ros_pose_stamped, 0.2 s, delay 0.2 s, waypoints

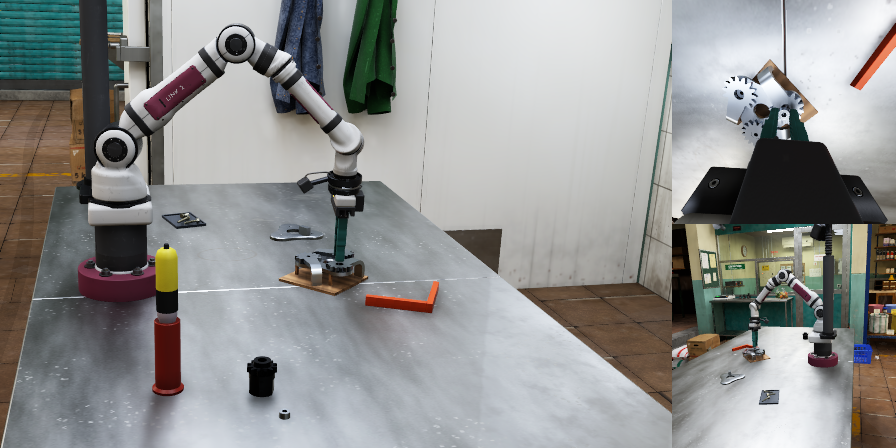R 436 -49 832, 1 12 -99, -12 -99 -12, 16. Camera -17 -1705 1391, 25 93 -28, 97 -25 4
pose: {position: {x: 0.4363, y: -0.0493, z: 0.8321}, orientation: {x: -0.996, y: 0.058, z: -0.001, w: 0.061}}
gripper: {position: 0.0157}

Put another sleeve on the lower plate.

pose: {position: {x: 0.4353, y: -0.0489, z: 0.8311}, orientation: {x: -0.996, y: 0.059, z: -0.002, w: 0.061}}
gripper: {position: 0.0074}
